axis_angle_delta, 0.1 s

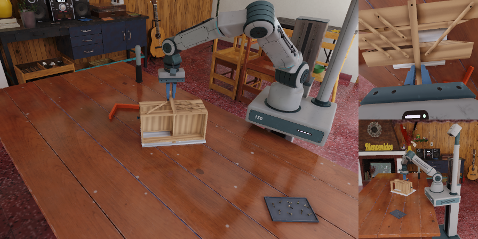R 368 -428 169, 0 -1 -100, 68 -73 1, 14. Base. Camera 1234 162 679, -73 -45 -52, -55 83 4

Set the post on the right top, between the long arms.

position: 0.0 -0.1 -0.1; rotation: 0.47 0.43 0.77 0.3; gripper: 0.0
